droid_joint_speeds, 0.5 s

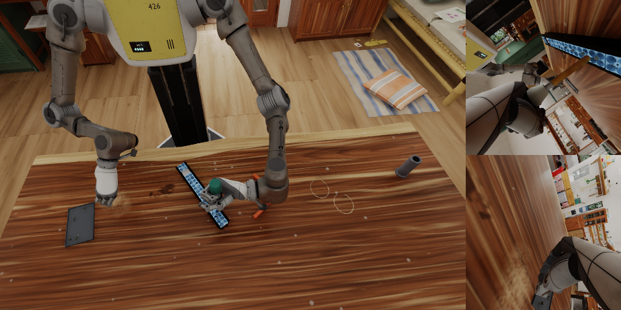R joints 16 33 -51 114 -13 -91 34, 540 -244 50, 7 -54 -84, 98 19 -4, 0, tips 19 44 122, 20 56 123, 7 48 71, -11 45 63. L joints 32 31 -14 78 122 -78 -167, 675 120 187, 58 -82 -3, 82 58 3, 0, tips 22 -63 116, 21 -40 73, 6 -39 73, -10 -36 67. Torso joints 765. Base. Camera 954 203 869, -56 4 -83, 11 99 -2

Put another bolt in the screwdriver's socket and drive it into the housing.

[0.02, 0.06, -0.22, 0.06, -0.18, 0.07, -0.14, 1.00, 0.000, 0.000, 0.000, 0.000, 0.000, 0.000, 0.000, 0.000, 0.000, 0.000, 0.000, 0.000, 0.00, 0.00, 0.00, 0.00, 0.00, 0.00, 0.00, 1.00, 0.000, 0.000, 0.000, 0.000, 0.000, 0.000, 0.002, 0.002, 0.000, 0.000, 0.000, 0.000, 0.000, 0.000, 0.000, 0.000]
